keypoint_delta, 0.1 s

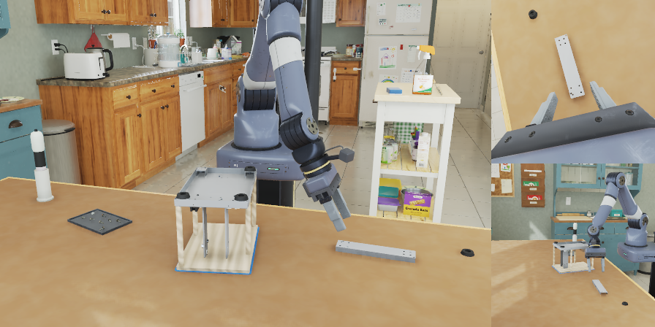R 219 410 958, 45 88 -17, -35 0 -94, 66. Base. Camera 484, 0 28 96, 100 0 0

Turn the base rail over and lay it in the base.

R503521496505496501508496499 B500500500
